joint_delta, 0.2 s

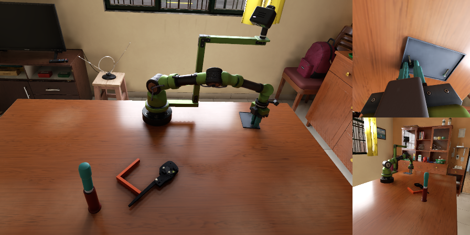R joints -60 65 47 63 -69 81 151, 72 553 17, 0 0 -100, -94 -35 0, 15. Camera 1037 26 797, -79 7 -61, 4 100 5

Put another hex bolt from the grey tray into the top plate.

R505509514500482504505500
